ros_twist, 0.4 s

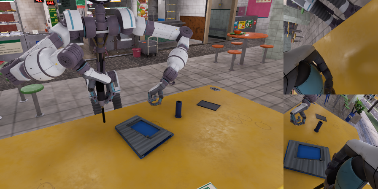R 678 -184 1050, 2 -4 -100, 17 98 -4, 23, tips 20 30 153, 32 71 154, 7 75 154. L 454 229 806, 54 -34 -77, 70 69 19, 0, tips 24 -50 132, 28 -67 135, 9 -55 81. Base. Camera 1529 -367 1458, -83 38 -42, 43 90 -3

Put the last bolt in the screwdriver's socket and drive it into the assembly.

right_twist: {linear: {x: 0.000, y: 0.000, z: 0.000}, angular: {x: 0.00, y: 0.00, z: 0.00}}
right_gripper: {position: 0.008}
right_thumb: {thumb_x: 0.000, thumb_y: 0.000, thumb_z: 0.000}
right_index: {index_x: 0.000, index_y: 0.000, index_z: 0.000}
right_middle: {middle_x: 0.000, middle_y: 0.000, middle_z: 0.000}
left_twist: {linear: {x: 0.004, y: 0.002, z: 0.005}, angular: {x: -0.54, y: -0.13, z: -0.03}}
left_gripper: {position: 0.000}
left_thumb: {thumb_x: 0.000, thumb_y: 0.000, thumb_z: 0.000}
left_index: {index_x: 0.000, index_y: 0.000, index_z: 0.000}
left_middle: {middle_x: 0.000, middle_y: 0.000, middle_z: 0.000}
cmd_vel: {linear: {x: 0.000, y: 0.000}, angular: {z: 0.000}}
